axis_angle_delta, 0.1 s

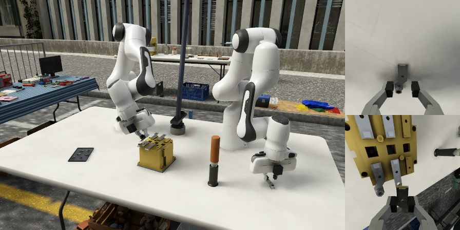R 473 -1 183, -5 48 -88, 21 86 46, 17. L 378 586 34, 0 0 -100, -49 87 0, 30. Camera 1435 523 689, -87 -34 -35, -36 93 0

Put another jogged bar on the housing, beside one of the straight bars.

right position: -1.0 2.2 -0.8; rotation: -0.98 -0.06 0.19 10.2; gripper: 0.7
left position: 0.0 0.0 0.0
